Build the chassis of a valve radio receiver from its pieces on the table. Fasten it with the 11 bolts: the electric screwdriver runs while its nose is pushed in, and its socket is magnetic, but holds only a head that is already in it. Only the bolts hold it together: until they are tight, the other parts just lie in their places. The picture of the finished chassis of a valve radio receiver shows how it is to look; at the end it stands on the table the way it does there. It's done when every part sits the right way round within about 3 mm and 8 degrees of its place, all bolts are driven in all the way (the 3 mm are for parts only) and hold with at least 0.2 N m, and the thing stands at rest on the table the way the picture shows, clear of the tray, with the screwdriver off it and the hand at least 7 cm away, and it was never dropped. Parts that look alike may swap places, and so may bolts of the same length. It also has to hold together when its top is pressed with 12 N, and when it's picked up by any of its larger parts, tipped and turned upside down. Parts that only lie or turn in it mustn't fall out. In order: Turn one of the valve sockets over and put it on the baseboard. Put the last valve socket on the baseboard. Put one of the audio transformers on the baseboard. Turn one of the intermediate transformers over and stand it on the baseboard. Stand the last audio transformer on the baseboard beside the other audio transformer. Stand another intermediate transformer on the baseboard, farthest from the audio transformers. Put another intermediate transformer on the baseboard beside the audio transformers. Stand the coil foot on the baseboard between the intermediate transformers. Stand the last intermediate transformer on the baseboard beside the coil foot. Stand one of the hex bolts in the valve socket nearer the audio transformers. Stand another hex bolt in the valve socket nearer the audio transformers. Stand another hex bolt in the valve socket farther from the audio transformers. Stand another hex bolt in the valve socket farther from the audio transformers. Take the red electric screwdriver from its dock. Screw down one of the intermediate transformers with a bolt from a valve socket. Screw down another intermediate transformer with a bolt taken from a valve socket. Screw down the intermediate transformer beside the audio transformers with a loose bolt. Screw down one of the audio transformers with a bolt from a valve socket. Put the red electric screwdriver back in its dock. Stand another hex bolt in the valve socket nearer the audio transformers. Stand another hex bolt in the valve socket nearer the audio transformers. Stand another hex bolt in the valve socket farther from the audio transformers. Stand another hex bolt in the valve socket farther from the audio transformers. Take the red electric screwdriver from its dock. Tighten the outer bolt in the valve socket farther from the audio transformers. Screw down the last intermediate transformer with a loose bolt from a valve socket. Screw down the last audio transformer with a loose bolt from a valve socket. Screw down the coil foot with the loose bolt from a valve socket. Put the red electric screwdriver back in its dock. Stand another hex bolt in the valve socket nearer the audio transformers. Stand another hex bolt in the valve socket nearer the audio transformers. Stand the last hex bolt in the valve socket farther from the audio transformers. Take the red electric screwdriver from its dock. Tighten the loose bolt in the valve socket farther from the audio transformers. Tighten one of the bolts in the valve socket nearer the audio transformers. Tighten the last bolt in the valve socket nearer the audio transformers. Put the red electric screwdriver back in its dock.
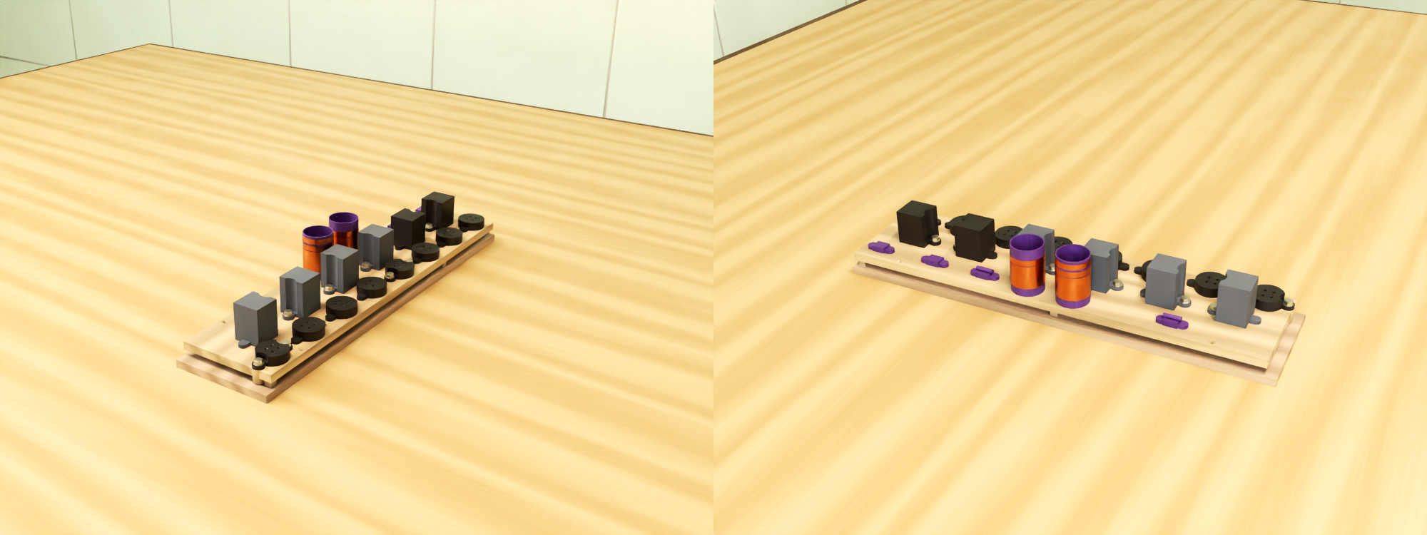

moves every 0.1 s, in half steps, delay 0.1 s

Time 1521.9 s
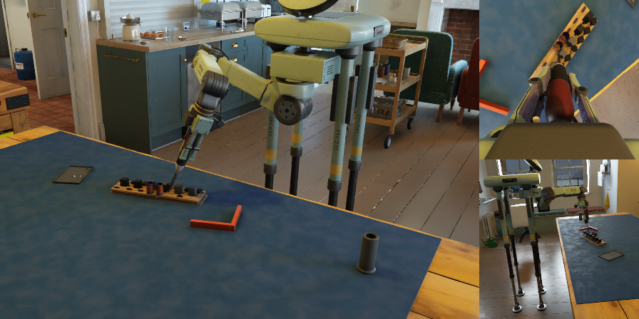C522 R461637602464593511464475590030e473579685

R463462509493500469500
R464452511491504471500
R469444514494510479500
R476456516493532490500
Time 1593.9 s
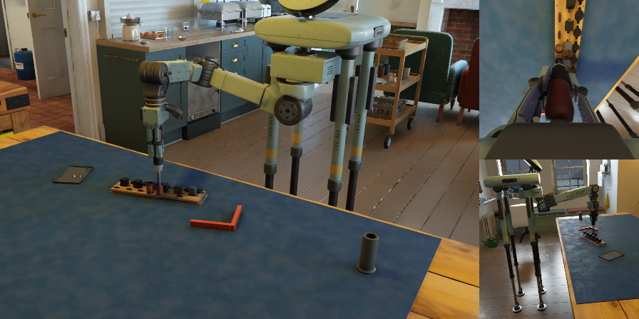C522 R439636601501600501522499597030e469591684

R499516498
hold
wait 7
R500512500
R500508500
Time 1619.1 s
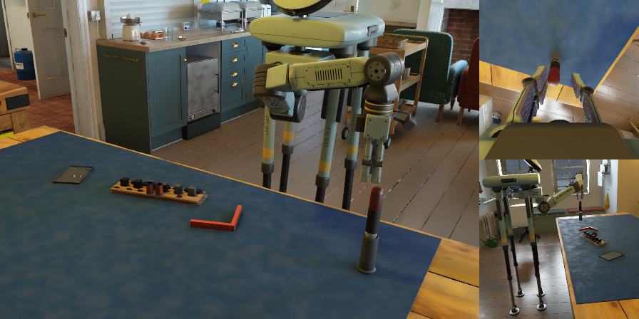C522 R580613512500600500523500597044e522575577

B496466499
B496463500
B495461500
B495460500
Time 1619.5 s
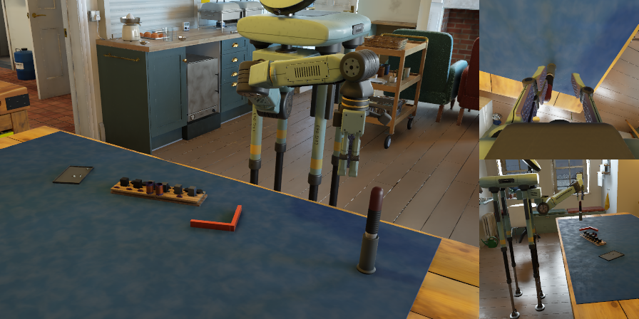C522 R568613521501600500524500597044e510575587

B495459500
B495458500
B495458499
B495459499
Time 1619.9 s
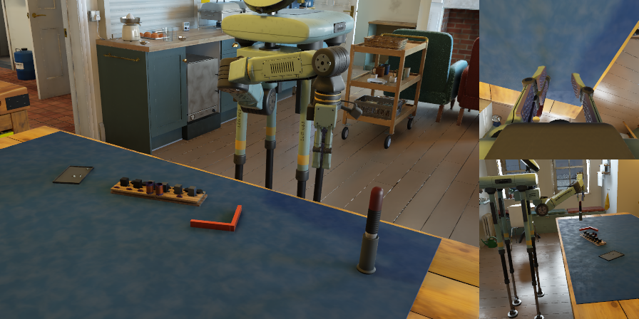C522 R554613533501600500524500597044e496575598

B495460500
B496463500
B496466500
B496469499
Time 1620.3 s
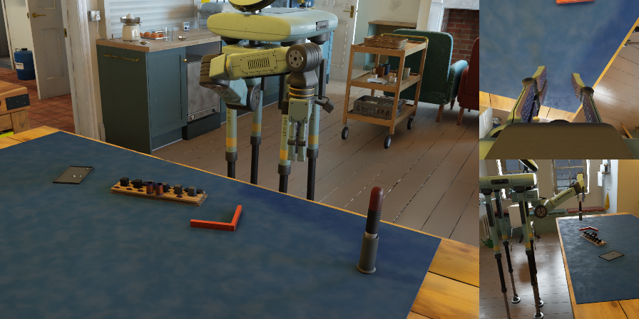C522 R540613544501600500524500597044e482575609

B497473499
B497477500
B498482500
B498487500
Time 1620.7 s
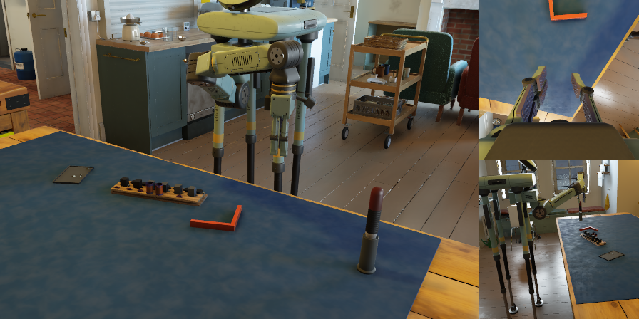C522 R530612551501600500524500597044e473575617

B499493500
hold
hold
hold
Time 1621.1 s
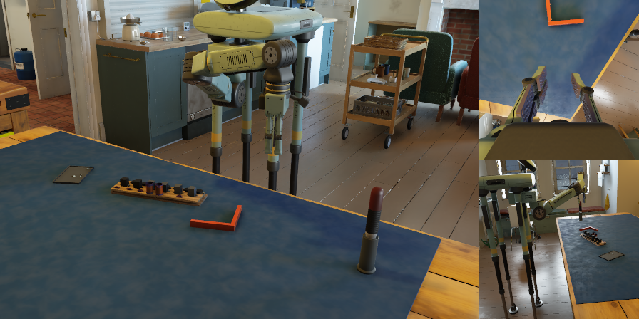C522 R527613554501600500524500597044e470575620

hold
hold
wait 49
R498500501500500500467
R487504506
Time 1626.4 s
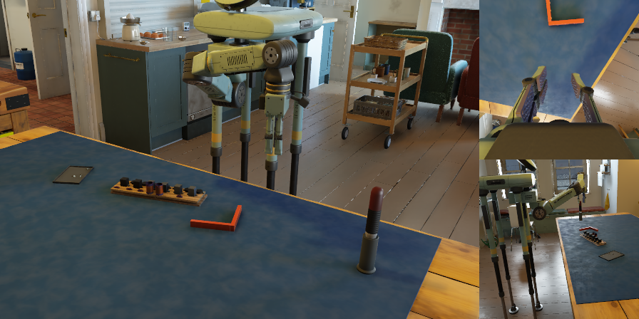C522 R527613554501600500524500597044e470575620

R471506513500502500500
R449512524
R431516534500504500500
R418520540
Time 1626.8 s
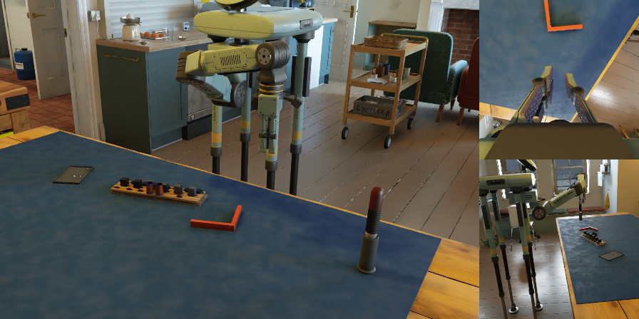C522 R521614557501600500525500597017e462575622

R410520540502504499500
R408520543502504499500
R410520542502504499500
R413520543502504499500
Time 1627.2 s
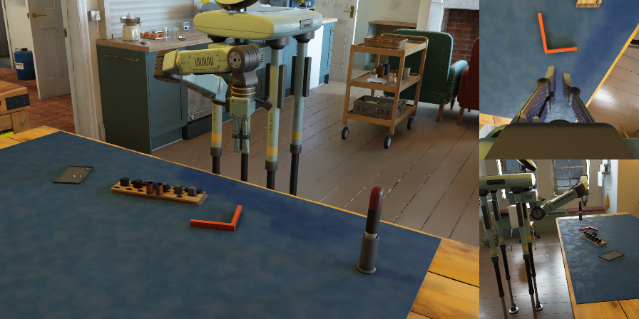C522 R500619567501600499528500596011e439576635

R413520545502506501500
R412522546
R413526545500504500500
R411530544500504500500
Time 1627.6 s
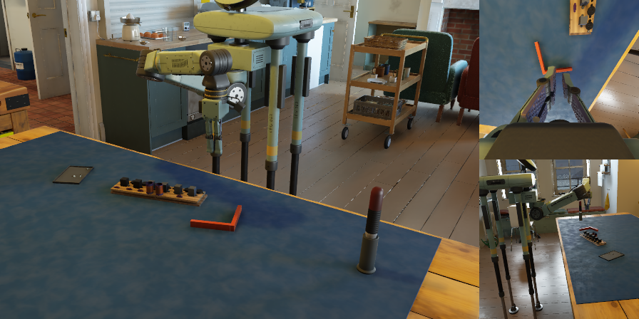C522 R483623575500600500531500595011e428578645

R410528542502504501500
R410524542502504501500
R413522545502504499500
R413524545500504500500
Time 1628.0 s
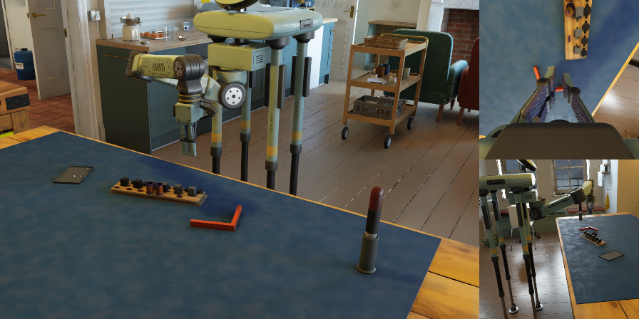C522 R464629585500600500534500594011e416583661

R413526543501504502500
R412526541501506502500
R412526541
R412524541502504499500
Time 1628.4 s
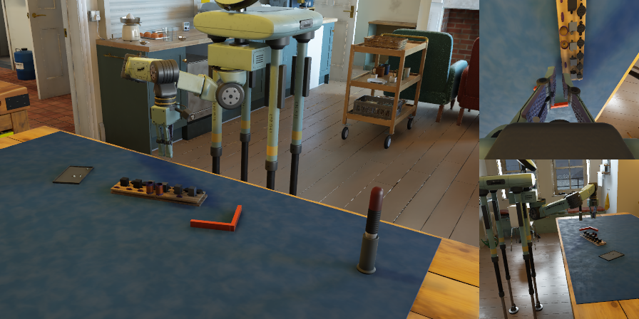C522 R445635595500600499537500593011e408587677

R412520541502504499500
R410518540501504502500
R412520540501504502500
R412522540501506502500
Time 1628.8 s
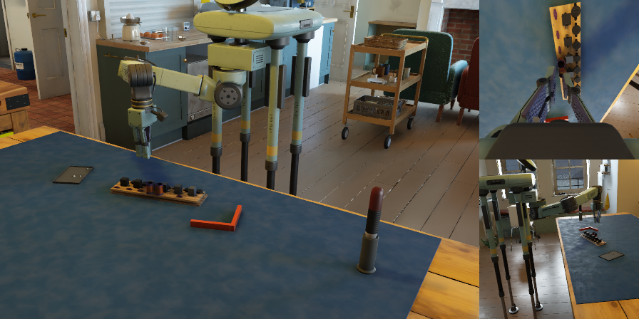C522 R425639604501600500540500592011e405592691

R414522539
R412520541500504500500
R413520545500504500500
R413522550501504502500
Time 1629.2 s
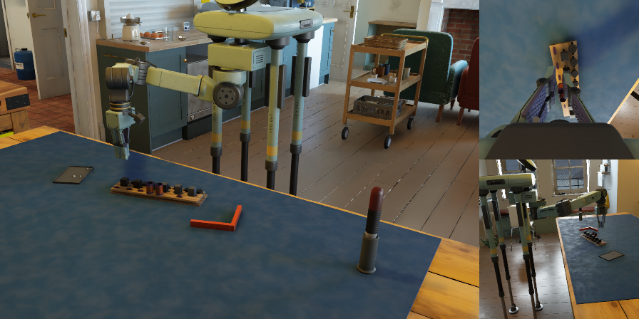C522 R406644613501600500543500590011e404596702

R416524547501504502500
R413526545500506500500
R411526544
R415524545501504502500
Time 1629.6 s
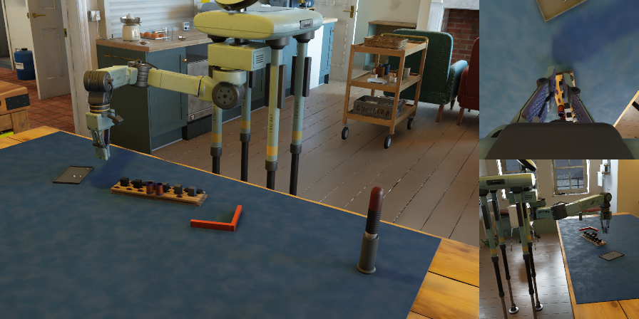C522 R387649623501600500546500589011e404600711

R416522547501504502500
R417520544501504502500
R414522541501504502500
R427526535501504502500
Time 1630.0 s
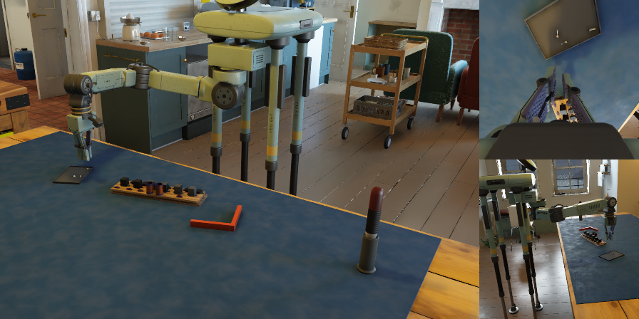C522 R368654633501600500549500587011e404603715

R442530530
R464536519501502502500
R480540510
R492544502
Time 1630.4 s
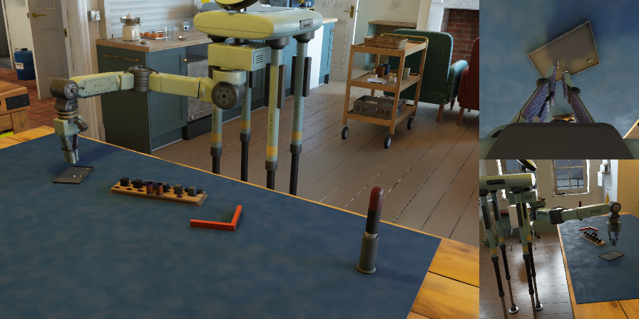C522 R355661640501600500551499586011e404606715

R498544501
R500538500
R500530500
R500518500
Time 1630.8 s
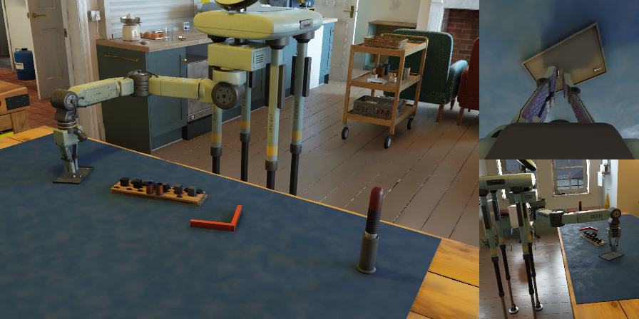C522 R354670640500600501551499586011e404610716

hold
hold
hold
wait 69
R500504500500498500500
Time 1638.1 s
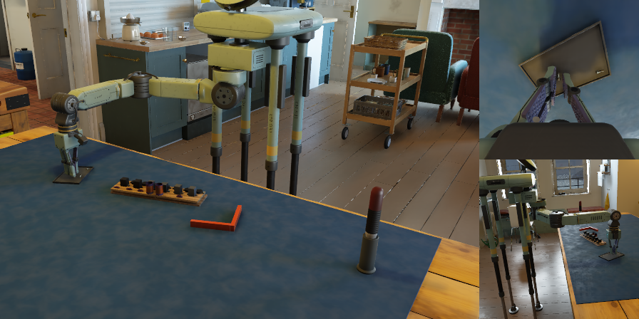C522 R354672640500600501551500586011e404611716

R500510500500494500500
R500512500500492500500
R499510498500494500500
hold
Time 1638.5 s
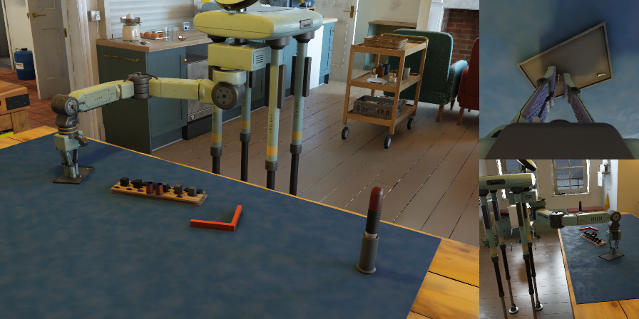C522 R354674640500600501547500588011e404612716

R500502500
R498502501
R500504500
R499504498
